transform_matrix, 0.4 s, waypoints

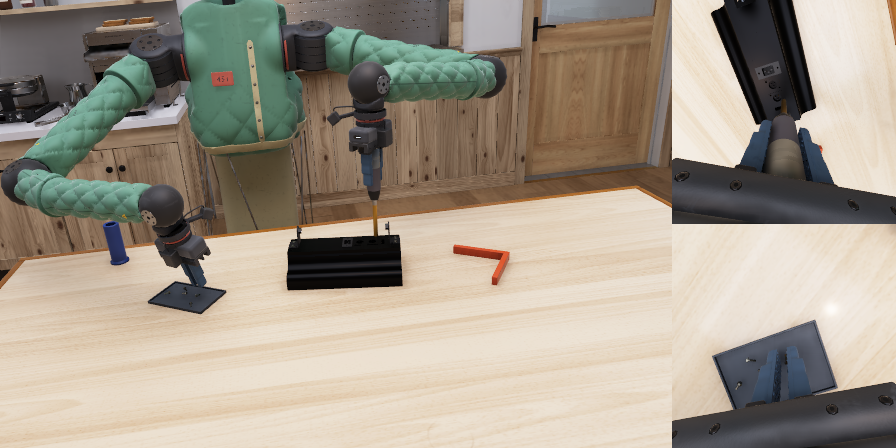R 757 -112 41, -21 16 -96, 62 78 0, 9. L 723 303 225, 0 -1 -100, -77 64 0, 31. Base. Camera 1909 113 635, -92 8 -39, 12 99 -8
right matrix: -0.755 0.622 -0.207 0.757 0.600 0.783 0.162 -0.112 0.263 -0.002 -0.965 0.041; gripper: 0.009
left matrix: -0.642 -0.766 -0.004 0.723 -0.766 0.642 -0.010 0.303 0.011 -0.004 -1.000 0.225; gripper: 0.031
base: 0.000 0.000 0.000

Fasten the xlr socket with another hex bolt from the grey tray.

right matrix: -0.755 0.622 -0.207 0.757 0.600 0.783 0.163 -0.112 0.263 -0.001 -0.965 0.041; gripper: 0.010
left matrix: -0.643 -0.766 -0.009 0.725 -0.766 0.643 -0.009 0.303 0.013 0.001 -1.000 0.223; gripper: 0.021
